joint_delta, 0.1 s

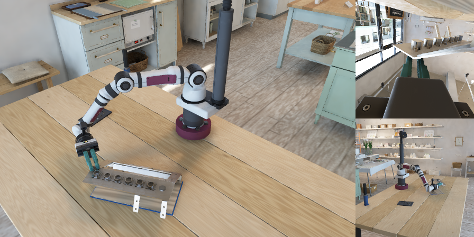R joints 29 80 59 43 120 -2, 524 -22 124, 35 94 3, -94 35 -1, 10. Camera 838 678 850, -59 -55 -59, -68 73 0

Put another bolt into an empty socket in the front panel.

R502495506497502498500
